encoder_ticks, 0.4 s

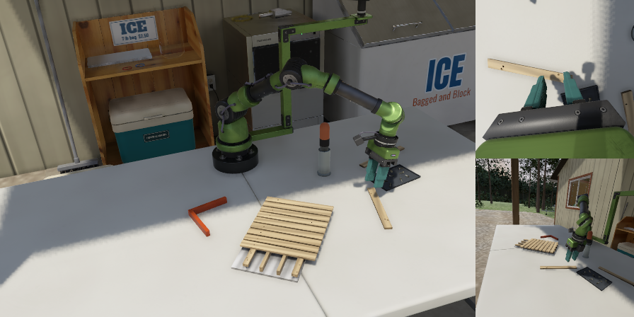R joints -33 53 23 67 -54 88 -61, 387 343 820, 3 -22 -98, -100 -9 -1, 35. Camera 1477 -346 1622, -85 20 -49, 27 96 -8
1670,2646,2309,2809,1429,3052,1350,35

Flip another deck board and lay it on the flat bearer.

1673,2597,2363,2938,1335,2946,1134,35
